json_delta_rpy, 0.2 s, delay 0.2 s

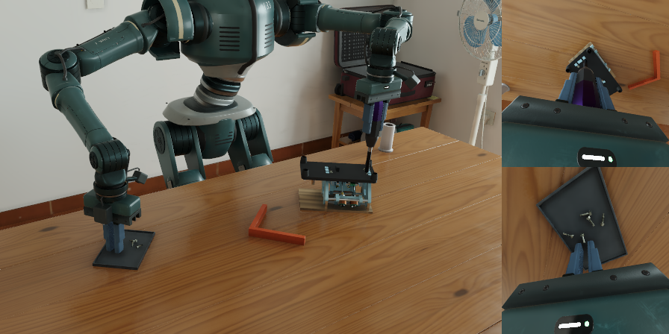R 408 -522 20, 0 0 -100, 82 57 0, 10. L 517 113 220, -1 0 -100, 1 -100 0, 32. Base. Camera 1435 -905 688, -74 53 -40, 57 82 4

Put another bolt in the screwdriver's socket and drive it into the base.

{"right": {"position": {"x": -1.0, "y": 1.0, "z": 7.6}}, "left": {"grip": 0.00}}
